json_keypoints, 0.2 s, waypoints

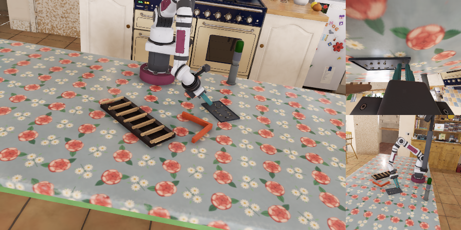R 201 254 24, -50 52 -69, -79 -59 13, 10. Camera 1395 191 644, -86 -6 -51, -13 98 12
{"arm": {"points": [261.1, 190.9, 106.9, 212.9, 262.7, 22.3, 189.0, 244.9, 26.2]}}

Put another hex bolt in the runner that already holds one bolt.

{"arm": {"points": [261.2, 190.7, 101.3, 213.1, 262.4, 16.7, 189.2, 244.6, 20.5]}}
